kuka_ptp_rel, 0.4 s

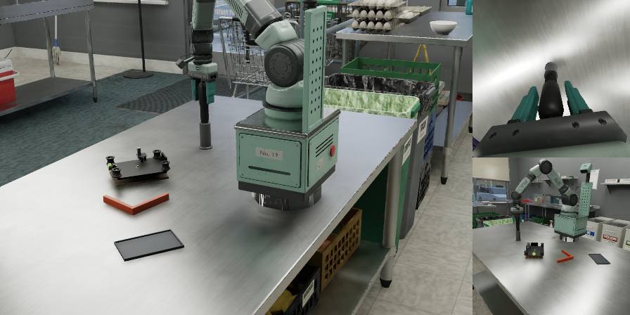R joints 10 42 -26 104 27 40 52, 425 -263 179, 0 0 -100, 97 -23 0, 52. Camera -629 1469 713, 44 -83 -35, -88 -47 -2

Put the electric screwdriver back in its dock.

PTP_REL {A1 -1.34, A2 -3.05, A3 -1.82, A4 -0.47, A5 -1.84, A6 3.50, A7 1.46}
